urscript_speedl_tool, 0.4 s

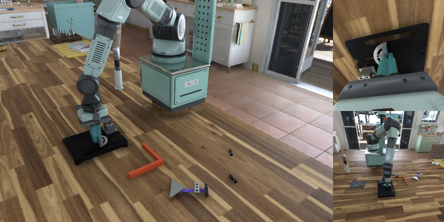R -260 571 843, 0 100 -1, -83 -1 -55, 4. Camera 613, 0 47 88, 100 -1 0

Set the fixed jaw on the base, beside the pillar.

speedl(in_tool([-0.001, 0.002, -0.001, 0.00, 0.00, -0.07]), a=5)
rq_move(255)
